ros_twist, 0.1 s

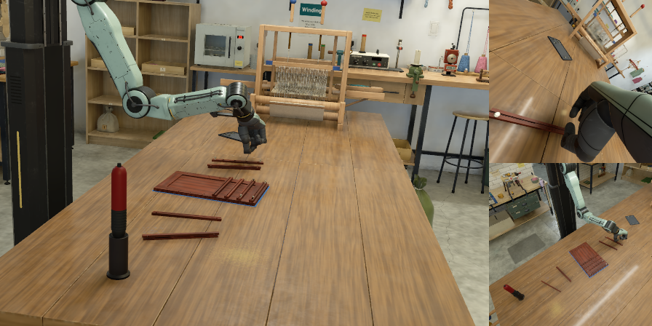R 634 171 35, 18 3 -98, 6 100 4, 4, tips 22 40 128, 24 73 130, 8 52 89, -13 48 80. Base. Camera 1140 -1741 566, -26 93 -28, 96 29 7

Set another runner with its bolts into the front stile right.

twist: {linear: {x: -0.037, y: -0.005, z: 0.002}, angular: {x: -0.37, y: 0.64, z: -0.85}}
gripper: {position: 0.004}
thumb: {thumb_x: 0.000, thumb_y: -0.010, thumb_z: 0.000}
index: {index_x: 0.000, index_y: 0.000, index_z: 0.000}
middle: {middle_x: 0.000, middle_y: 0.000, middle_z: 0.000}
ring: {ring_x: 0.000, ring_y: 0.000, ring_z: 0.000}
cmd_vel: {linear: {x: 0.000, y: 0.000}, angular: {z: 0.00}}
